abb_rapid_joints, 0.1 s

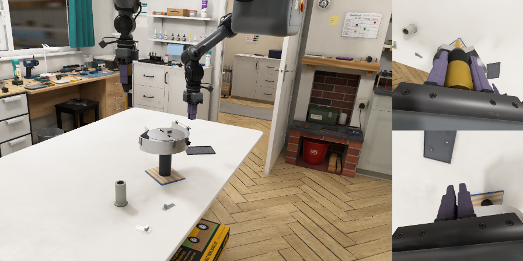R joints 61 40 -105 102 -60 -28 85, 348 -195 210, 0 0 -100, -88 47 0, 9. L joints 94 18 -110 86 -72 6 -6, 512 90 406, -1 0 -100, 27 -96 0, 36. Torso joints 688. Base. Camera -260 1127 652, 38 -86 -33, -91 -42 6
T_ROB_R: MoveAbsJ [60.5,40.1,-104.6,101.7,-60.2,-28.4,85.2], vmax, fine, tool0;
T_ROB_R: g_MoveTo 8.8;
T_ROB_L: MoveAbsJ [93.6,18.0,-110.0,85.7,-71.8,5.6,-6.2], vmax, fine, tool0;
T_ROB_L: g_MoveTo 36.2;
Set_torso [688.0];
Set_base [0.0,0.0,0.0];

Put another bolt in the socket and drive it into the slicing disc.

T_ROB_R: MoveAbsJ [54.6,41.1,-103.2,94.5,-53.8,-28.6,94.1], vmax, fine, tool0;
T_ROB_R: g_MoveTo 9.4;
T_ROB_L: MoveAbsJ [94.7,11.1,-112.0,77.6,-70.5,9.6,-7.3], vmax, fine, tool0;
T_ROB_L: g_MoveTo 27.4;
Set_torso [691.9];
Set_base [-0.1,0.0,0.0];
